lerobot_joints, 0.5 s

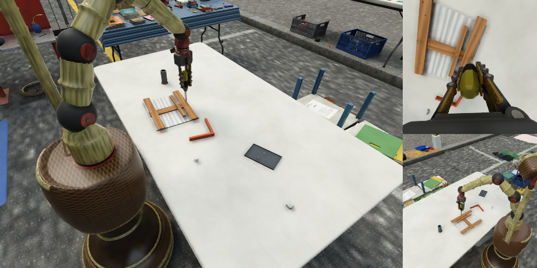R joints -24 22 18 90 -1 49 98, 585 249 154, 0 -1 -100, 96 30 0, 32. Torso joints 150. Base. Camera 77 -776 814, 38 63 -68, 86 -52 -1
{"j1.pos": -24.4, "j2.pos": 22.0, "j3.pos": 18.4, "j4.pos": 90.0, "j5.pos": -0.9, "j6.pos": 49.4, "j7.pos": 97.8, "grip.pos": 24, "t1.pos": 150.0, "forward.pos": 0.0, "left.pos": 0.0, "turn_left.pos": 0.0}

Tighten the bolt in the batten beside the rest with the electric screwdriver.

{"j1.pos": -24.4, "j2.pos": 22.4, "j3.pos": 18.7, "j4.pos": 89.9, "j5.pos": -0.9, "j6.pos": 48.8, "j7.pos": 97.8, "grip.pos": 0, "t1.pos": 149.9, "forward.pos": 0.0, "left.pos": 0.0, "turn_left.pos": 0.0}
